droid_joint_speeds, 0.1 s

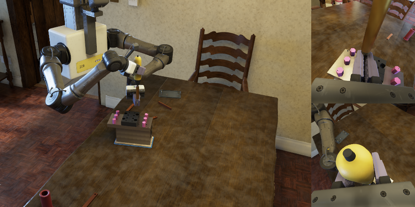R joints 73 32 -39 93 -78 75 -24, 577 -97 405, 16 87 -47, 98 -18 0, 35. L joints 85 19 -98 107 3 -48 -91, 567 -101 221, 74 -63 -23, -64 -77 1, 5. Torso joints 491. Base. Camera 1512 -1136 1046, -54 67 -51, 77 64 4

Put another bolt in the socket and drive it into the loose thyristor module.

[0.00, 0.00, 0.00, 0.00, 0.00, 0.00, 0.00, 0.79, 0.03, 0.00, 0.01, 0.02, 0.04, -0.01, -0.01, 1.00, 0.000, 0.000, 0.000, 0.00]
